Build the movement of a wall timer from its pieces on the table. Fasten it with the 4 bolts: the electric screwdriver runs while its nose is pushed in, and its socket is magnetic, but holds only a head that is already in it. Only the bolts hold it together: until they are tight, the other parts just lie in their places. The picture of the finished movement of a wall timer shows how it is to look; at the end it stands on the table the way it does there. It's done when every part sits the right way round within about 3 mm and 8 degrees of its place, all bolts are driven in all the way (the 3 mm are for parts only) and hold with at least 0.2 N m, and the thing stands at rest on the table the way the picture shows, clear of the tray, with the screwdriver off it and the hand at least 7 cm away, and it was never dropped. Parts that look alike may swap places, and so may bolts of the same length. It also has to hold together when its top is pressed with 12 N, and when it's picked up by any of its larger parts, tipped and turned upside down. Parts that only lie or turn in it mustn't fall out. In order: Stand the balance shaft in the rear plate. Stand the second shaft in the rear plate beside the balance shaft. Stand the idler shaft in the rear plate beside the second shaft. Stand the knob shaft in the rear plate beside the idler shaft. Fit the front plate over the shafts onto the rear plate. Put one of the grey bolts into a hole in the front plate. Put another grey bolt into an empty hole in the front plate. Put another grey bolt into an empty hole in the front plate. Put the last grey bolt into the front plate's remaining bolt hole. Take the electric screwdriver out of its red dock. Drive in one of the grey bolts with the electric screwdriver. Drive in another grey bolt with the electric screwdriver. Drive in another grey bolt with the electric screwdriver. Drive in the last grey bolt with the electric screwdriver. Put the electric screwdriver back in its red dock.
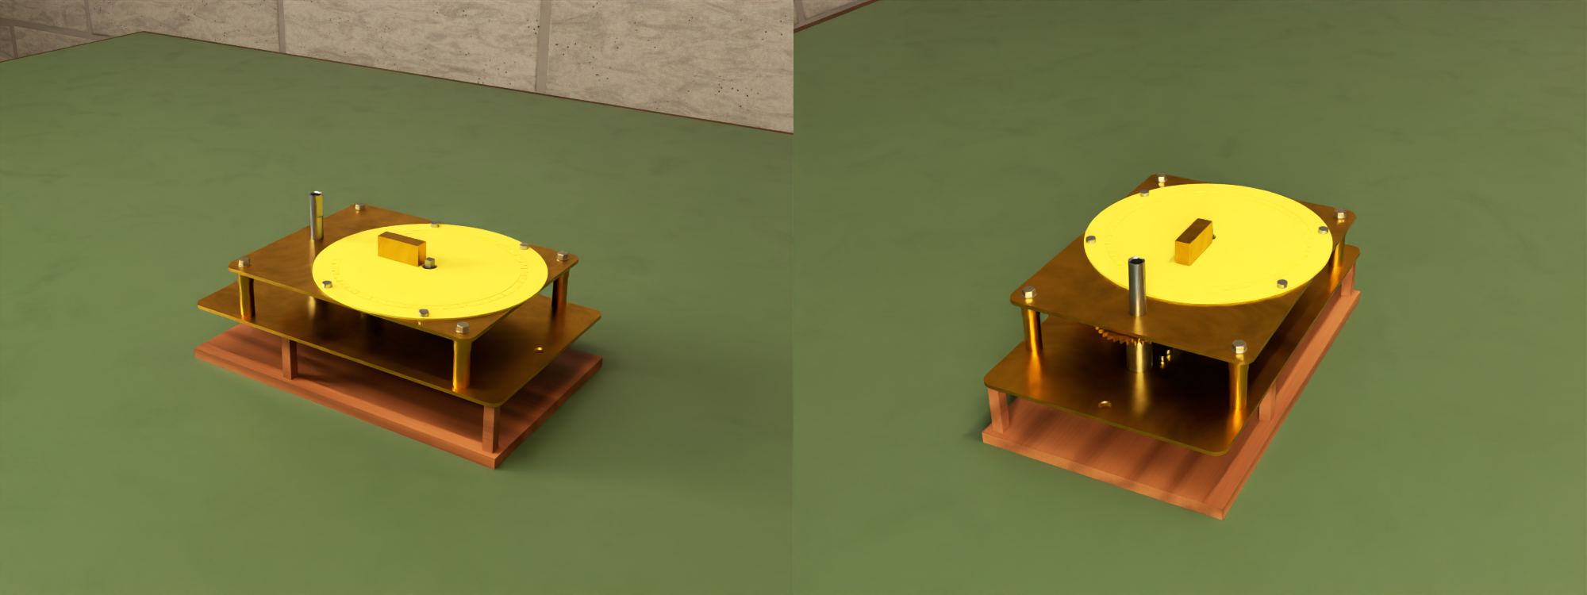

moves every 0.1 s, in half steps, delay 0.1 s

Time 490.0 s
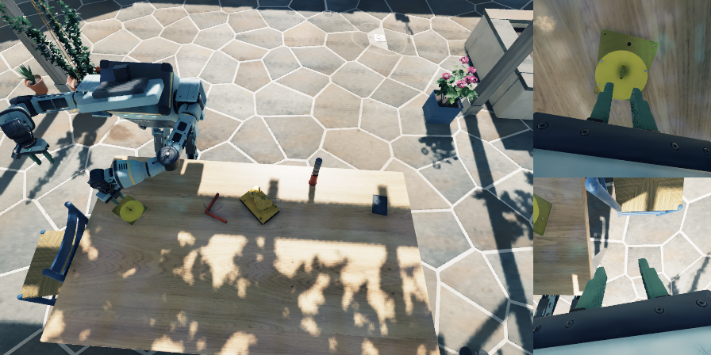C560 R232789438500599487402497481047e194765506 L311828407499600499554501584026e381781440

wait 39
L500504500
L500516500
L502532499500498500500
L505552497e502520503
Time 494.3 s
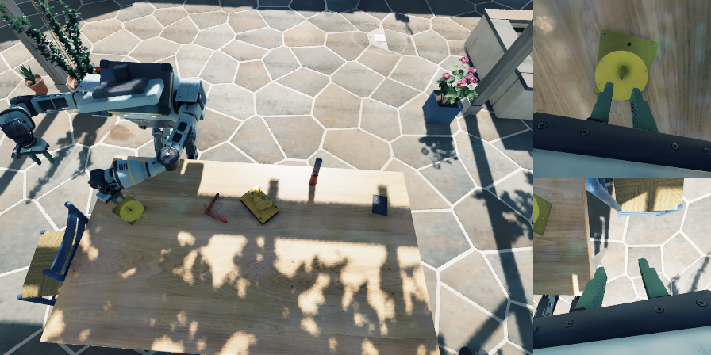C560 R232789438500599486402497481047e194765506 L311830407499600499554501584026e381783440

L508566498501498497500
L507570501
L504564502
L501550502
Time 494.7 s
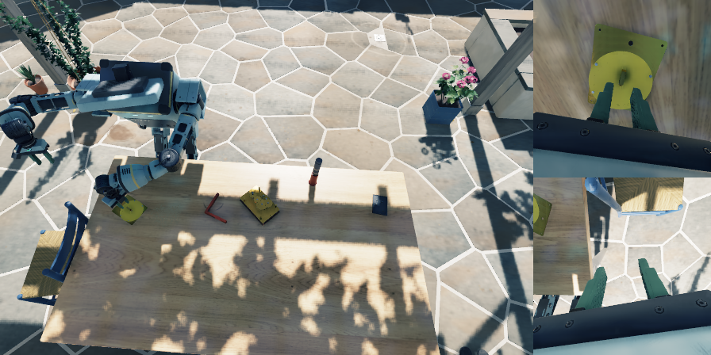C560 R232789438500599487402497481047e194764506 L312844407500600500552500585026e381789442

L502536499
L500524500
L500514500
hold
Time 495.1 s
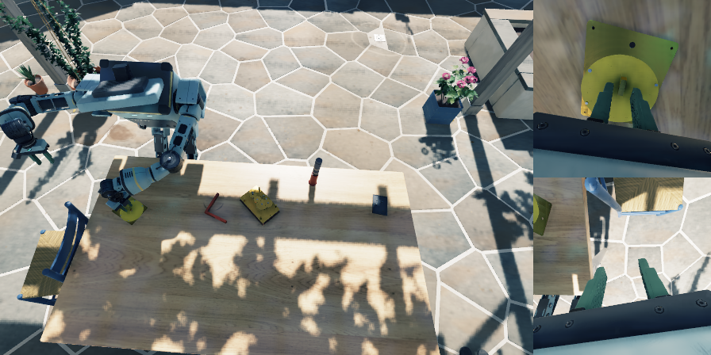C560 R232789438500599487402497481047e194764506 L312851407500600500552500585026e380792443

hold
L502500499500498500500
hold
L500500500
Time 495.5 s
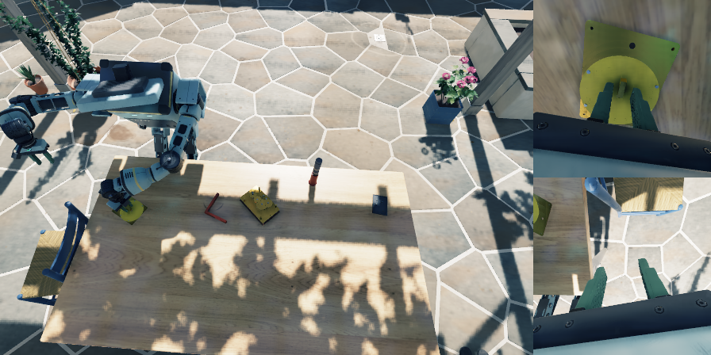C560 R232789438500599486402497481047e194764506 L312852407500600500552500586026e380792443

hold
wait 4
L500504500
L500510500
L499514498
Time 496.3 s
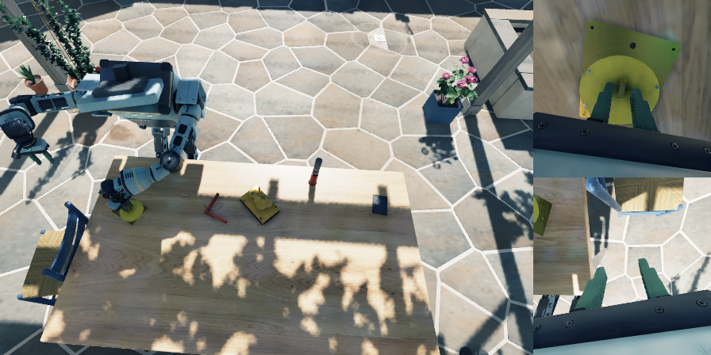C560 R232789438500599487402497481047e194764506 L312853407500600500552500586026e380793443

L499514498
hold
L500504500
L500500500500500500474
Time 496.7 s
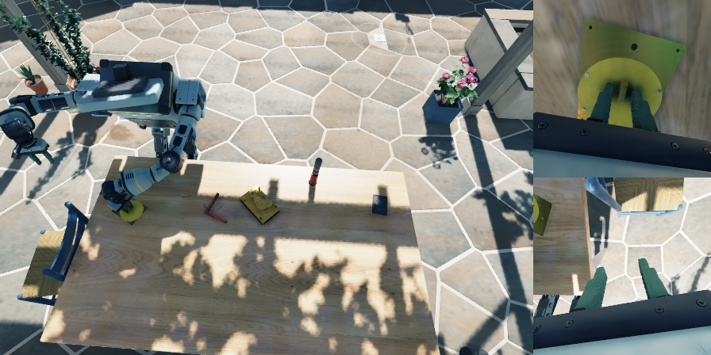C560 R232789438500599487402497481047e194764506 L312854407500600500552500586026e380794444

hold
hold
hold
L500502500
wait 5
L500500500
L499496498
L497484499
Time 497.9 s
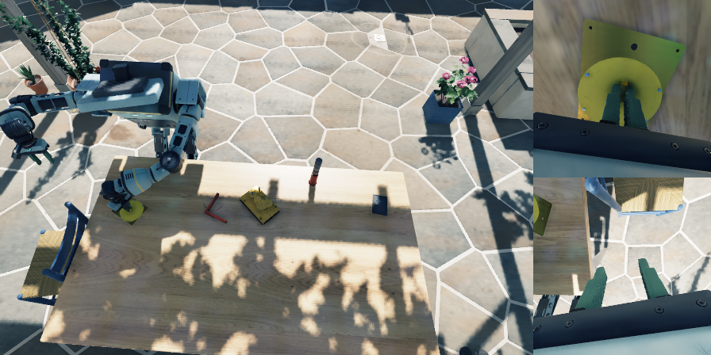C560 R232789438500599487402497481047e194764506 L312854407500600500552500585008e380794444

L498466501e502478492
L500450500
L502438496
L501442497
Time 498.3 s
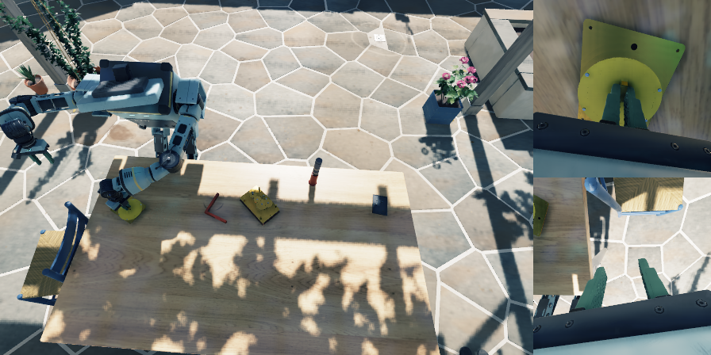C560 R232789438500599487402497481047e194764506 L312847407500600500552500586008e381789442

L499458503
L499478503
hold
hold
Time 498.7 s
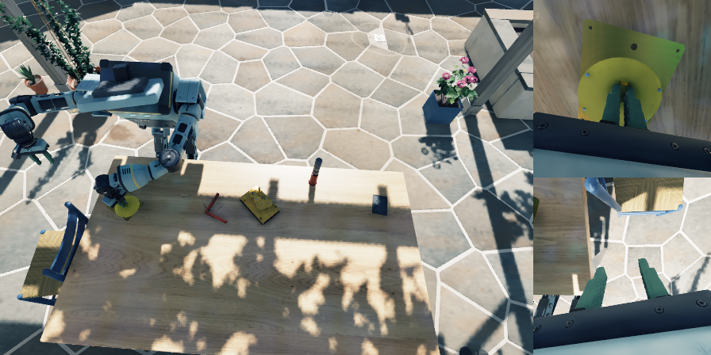C560 R232789438500599486402497481047e194764506 L312840407500600500552500586008e381786441

hold
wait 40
L503496501
L512492500
L526490501500502500500
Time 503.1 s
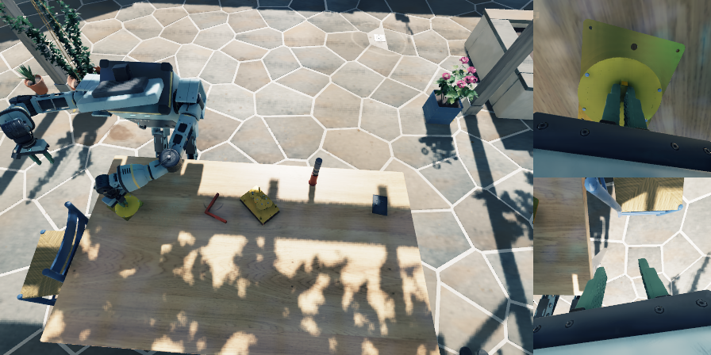C560 R232789438500599487402497481047e194764506 L313839407500600500552500585008e382786441

L547484501
L563482501502504499500e567494487
L575480499502504499500
L583482496500504500500
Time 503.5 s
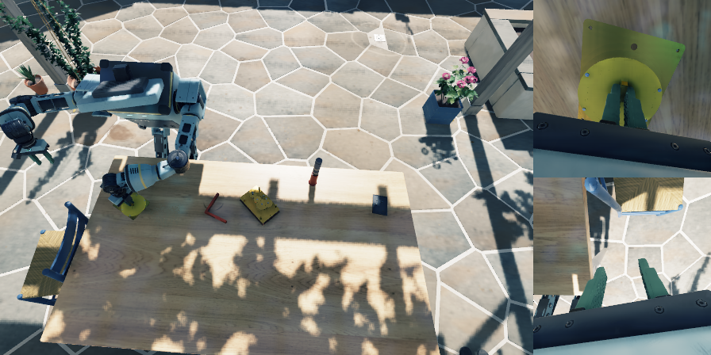C560 R232789438500599487402497481047e194765506 L326836407501600500554499584008e395786439

L585482500500504500500
L584486503500504500500e583496504
L586484502500504500500
L590482500502504499500
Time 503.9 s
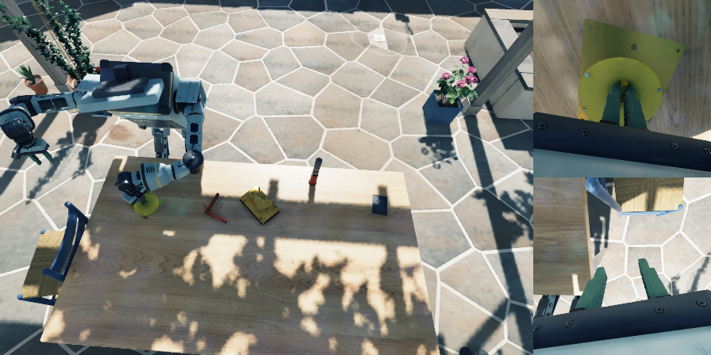C560 R232789438500599486402497481047e194764506 L344833407500600499557500582008e414785440

L592482500502504499500
L596480503500504500500e585488521
L602480506500506500500
L605480507500506500500
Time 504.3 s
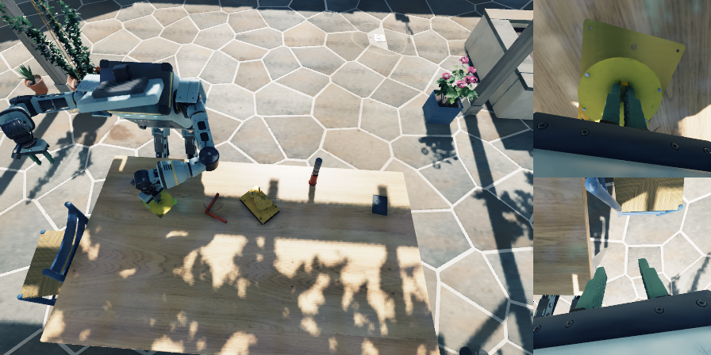C560 R232789438500599487402497481047e194764506 L365830408500600500560500580008e432784445

L606480504500504500500
L605484502502504499500e579484542
L606488504502506499500
L603492503500506500500
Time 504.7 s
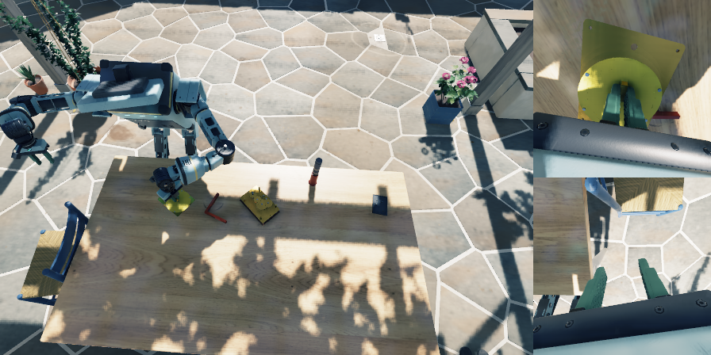C560 R232789438500599486402497481047e194764506 L388827409500600500563500578008e450781454

L600494505500504500500
L597492505500504500500
L599490501500504500500e555484552
L606490500500504500500
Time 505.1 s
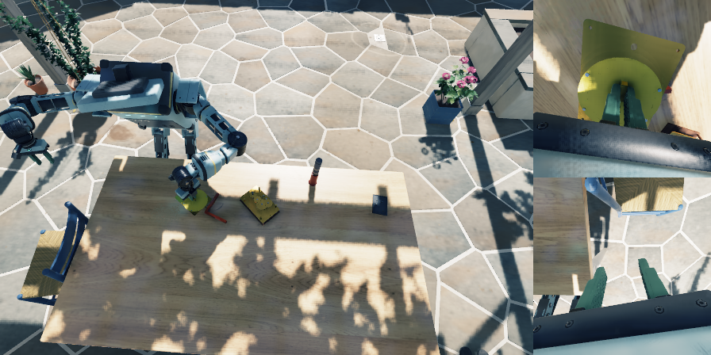C560 R232789438500599487402497481047e194765506 L409826410500600500566500575008e463780466

L609490502500506500500
L610490507500506500500
L607492506499504498500
L605494502499504498500
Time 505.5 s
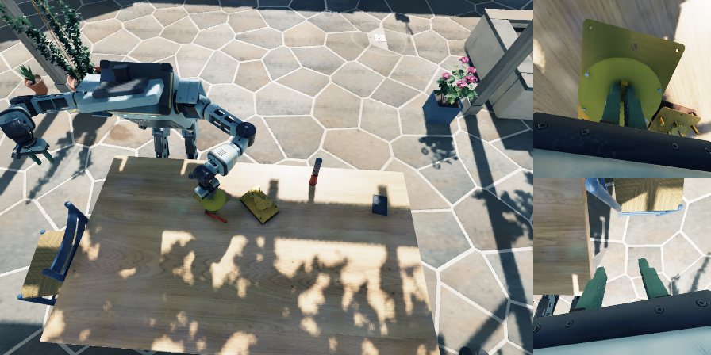C560 R232789438500599486402497481047e194765506 L433824411500600499569501573008e472777478

L604494501500506500500e524486542
L607496499
L608498500500504500500
L606502504501506497500
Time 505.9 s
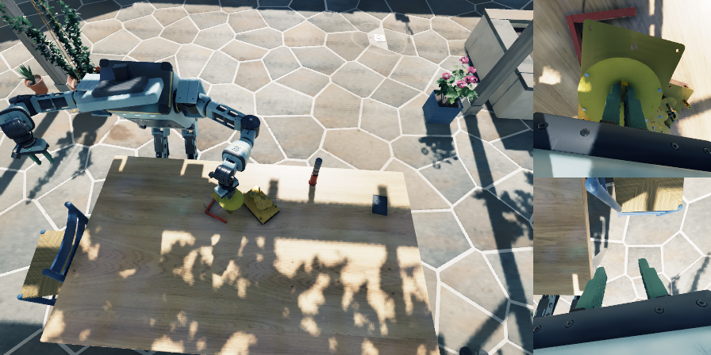C560 R232789438500599487402497481047e194764507 L456824412499600500571501570008e476775486

L603498503499506498500
L599500501500504500500
L595502501500504500500
L584504498499504498500
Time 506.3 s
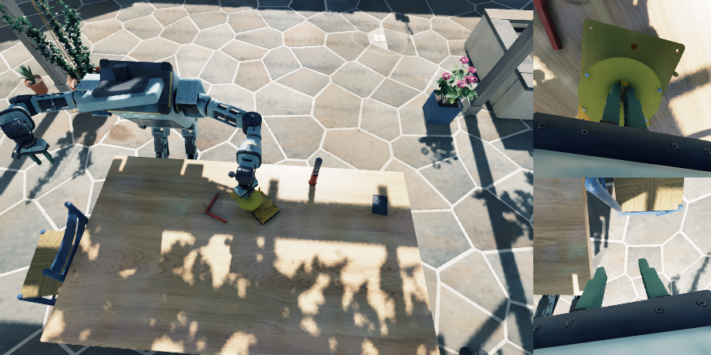C560 R232789438500599487402497481047e194764507 L477825412499600500574501567008e478775490

L568510498499504498500
L547516498
L523520501
L507520501
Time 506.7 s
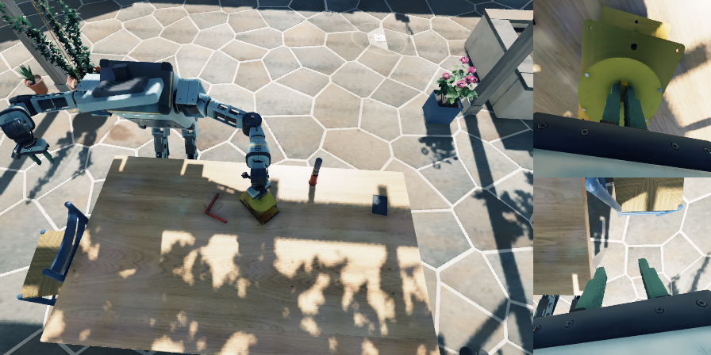C560 R232789438500599487402497481047e194764507 L488829412500600499575500566008e477776489

L500514500
L497508499
hold
hold
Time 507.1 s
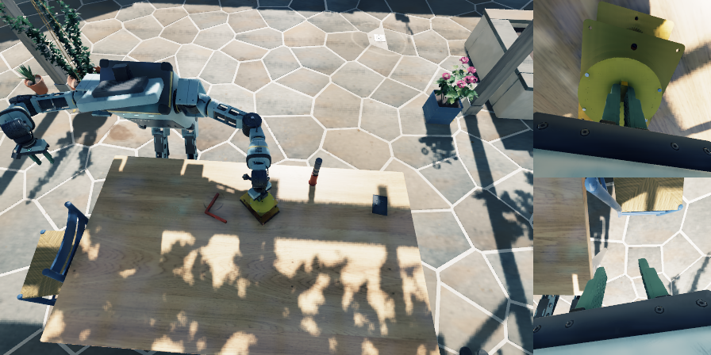C560 R232789438500599487402497481047e194764507 L488831412500600499575500566008e477776489

hold
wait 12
L498498504
L498500504
L498500504
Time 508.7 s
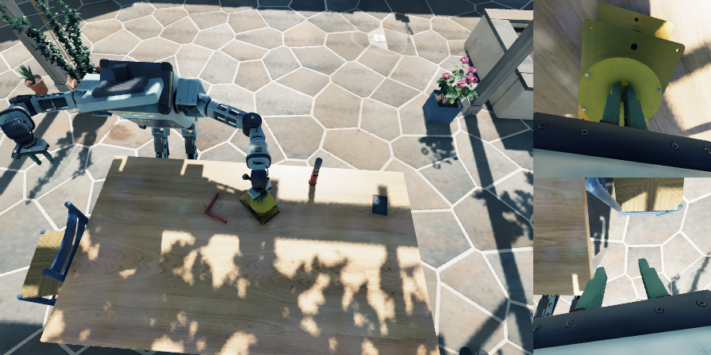C560 R232789438500599487402497481047e194764507 L488831413500600499575500566008e478776490

L498500501
L500502500
L500502500
L500502500
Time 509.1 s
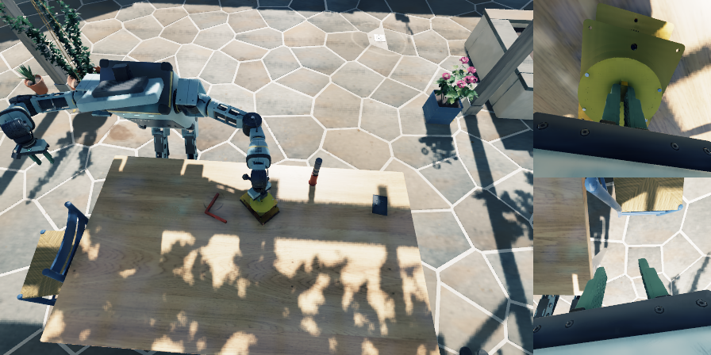C560 R232789438500599487402497481047e194764507 L488832413500600500575500566008e478776490

L500504500
L500498500
L500496500
hold
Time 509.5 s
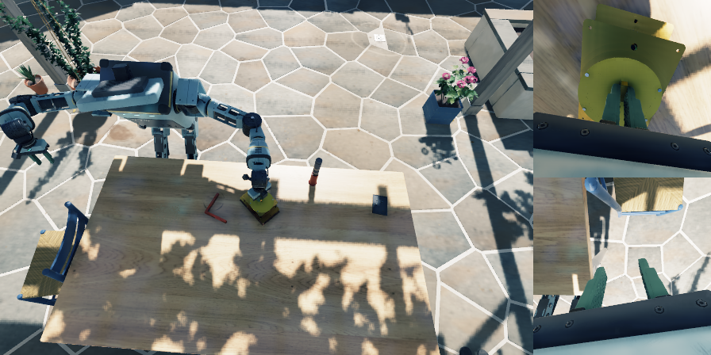C560 R232789438500599487402497481047e194764507 L488832413500600500575500566008e478776490

hold
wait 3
L500494500
hold
L499492498
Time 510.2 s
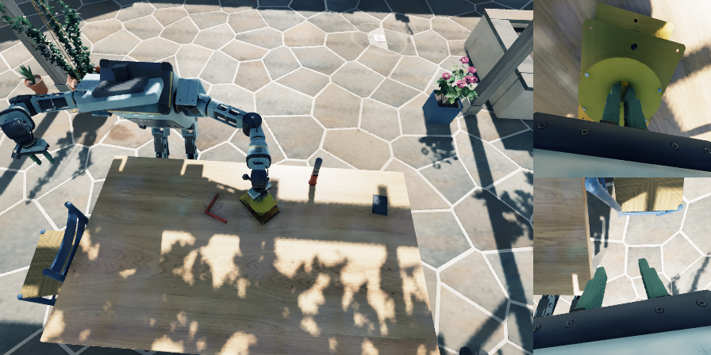C560 R232789438500599487402497481047e194764507 L488832413500600499575500566008e478776490

L499492498
hold
hold
hold
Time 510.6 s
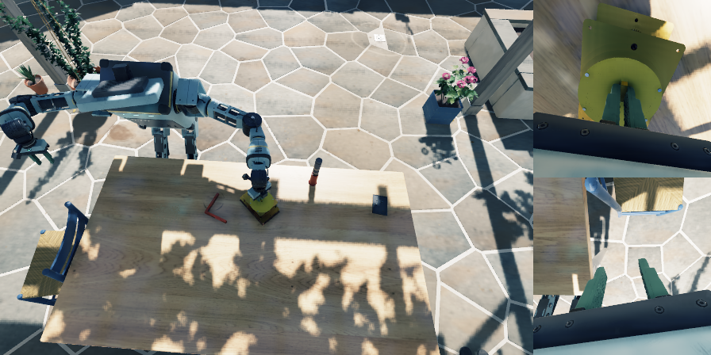C560 R232789438500599487402497481047e194764507 L488831412500600499575500566008e478776489

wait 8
L500496500
hold
hold
hold
L500498500497500499500
L500500500
L501502502
hold
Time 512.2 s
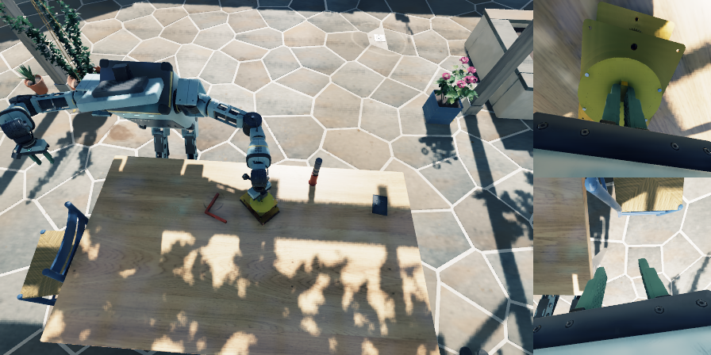C560 R232789438500599487402497481047e194764507 L488832412501600498575501566008e478776490

L498502501
L498502501
L500504500
L500506500
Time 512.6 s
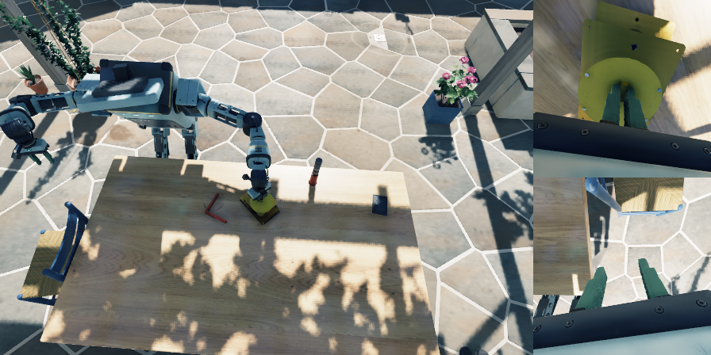C560 R232789438500599487402497481047e194764507 L488833412501600498575501566008e478777490

L497508499
L499510498
L500508500
L500506500
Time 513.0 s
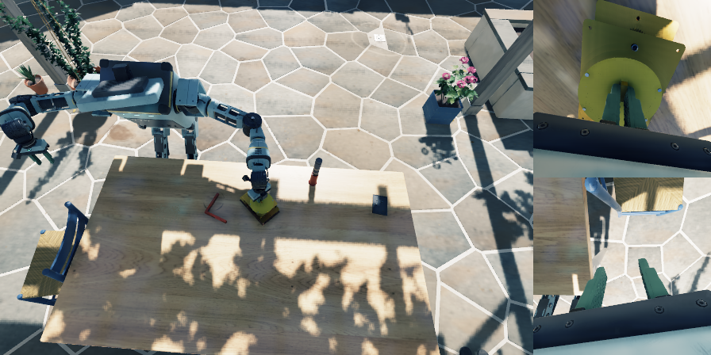C560 R232789438500599487402497481047e194764507 L488835412500600498575501566008e478777490

L500504500
L500504500
L499502503
hold
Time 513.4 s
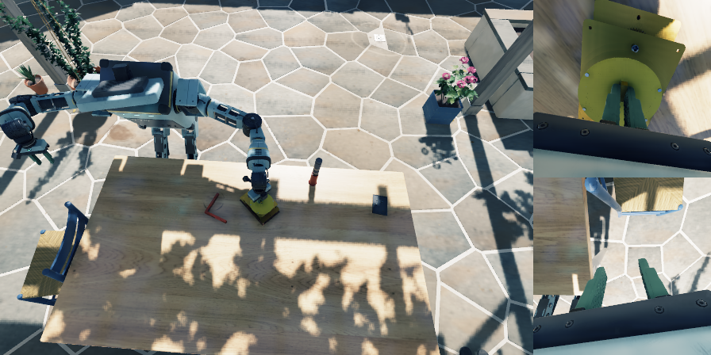C560 R232789438500599487402497481047e194764507 L488837412500600498575501566008e478778490

L500500500
hold
L500500500
hold
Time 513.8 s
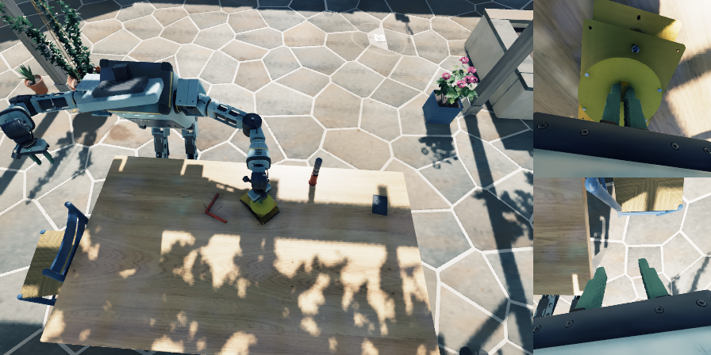C560 R232789438500599487402497481047e194764507 L488837412500600498575501566008e478778490

L500500500
hold
L500500500
hold
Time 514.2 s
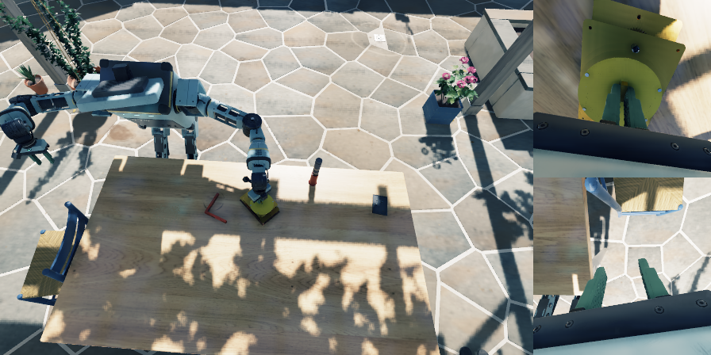C560 R232789438500599487402497481047e194764507 L488838412500600498575501566008e478778490

L498500501
hold
L500498500
L500498500
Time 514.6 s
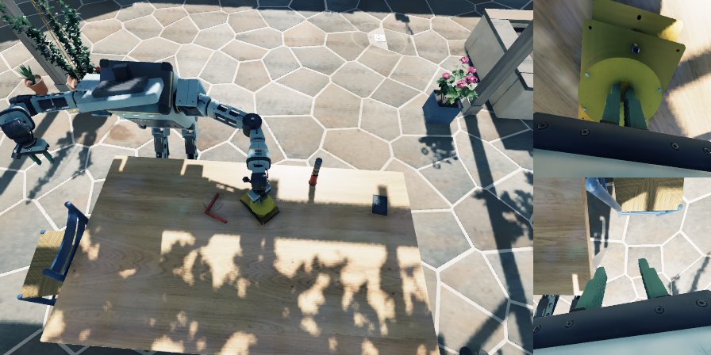C560 R232789438500599487402497481047e194764507 L488838412501600498575501566008e478778490

L500500500
L498500501
hold
L500498500
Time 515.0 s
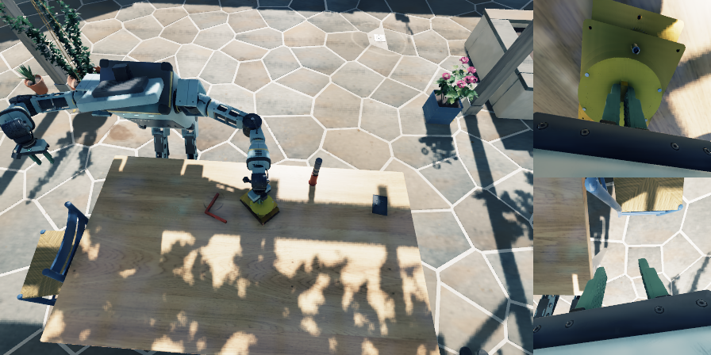C560 R232789438500599487402497481047e194764507 L488839412501600498575501566008e478778490

hold
L500500500
hold
hold
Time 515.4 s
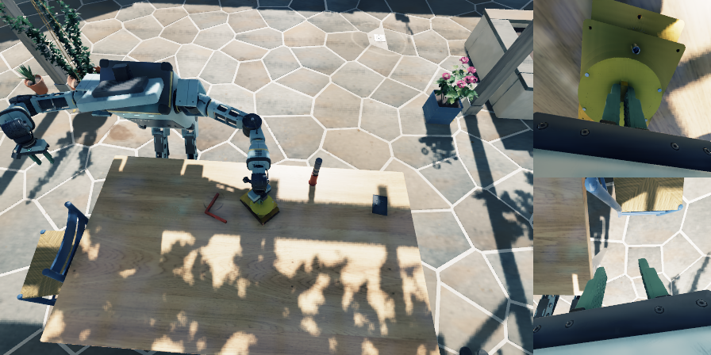C560 R232789438500599487402497481047e194764507 L488839412501600498575501566008e477778490

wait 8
L501500502
L501502502
hold
L501502502
hold
hold
hold
hold
hold
hold
hold
L501506502500500500518
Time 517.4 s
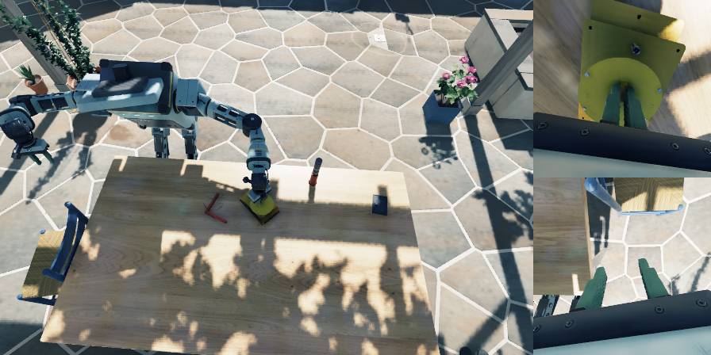C560 R232789438500599487402497481047e194764507 L488839412501600498575501566008e477778490

L501504502
L503500501
hold
L502498499
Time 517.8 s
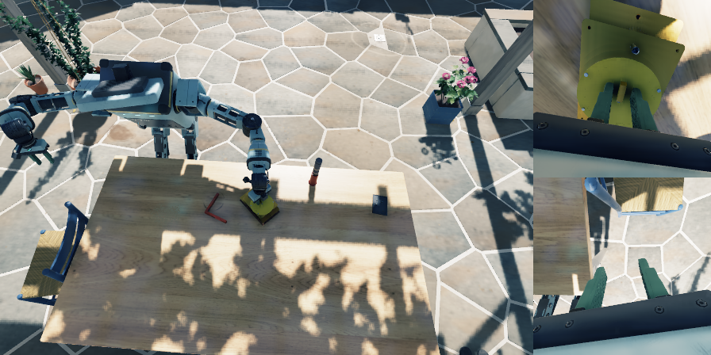C560 R232789438500599487402497481047e194764507 L489839413501600499575501566026e478778490

hold
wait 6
L497496499
L497490499
L499478498
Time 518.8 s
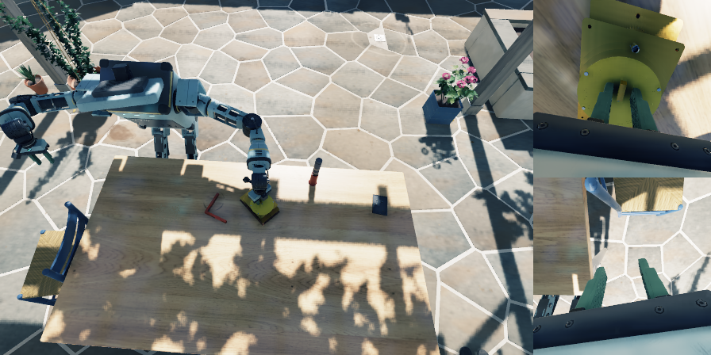C560 R232789438500599487402497481047e194764507 L488839412501600498575501566026e478778490

L499470498
L497462499
L497462499
L499468498
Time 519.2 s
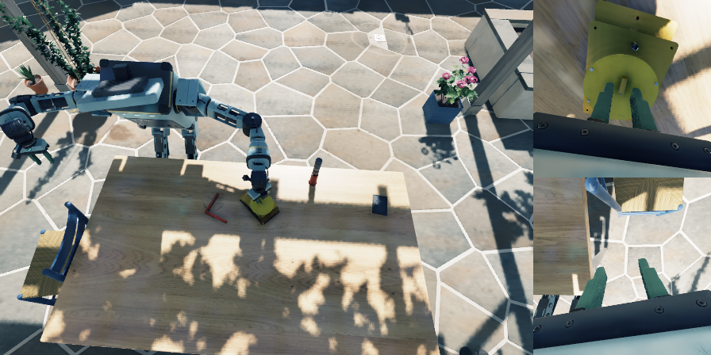C560 R232789438500599487402497481047e194764507 L488832412501600498575501566026e478776490

L499480498
hold
hold
hold
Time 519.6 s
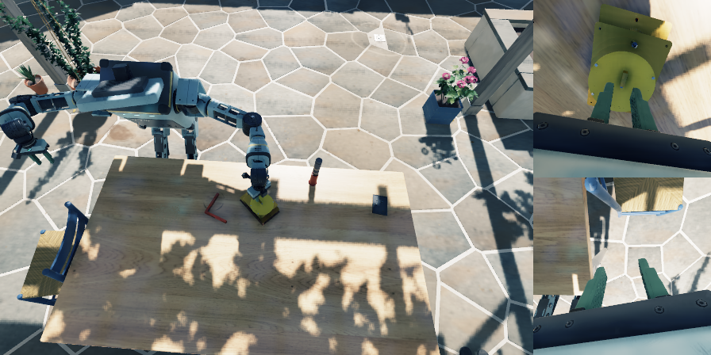C560 R232789438500599487402497481047e194764507 L488828412501600498575501566026e478776490

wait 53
L500498500
L500486500
L500474500
L501464502
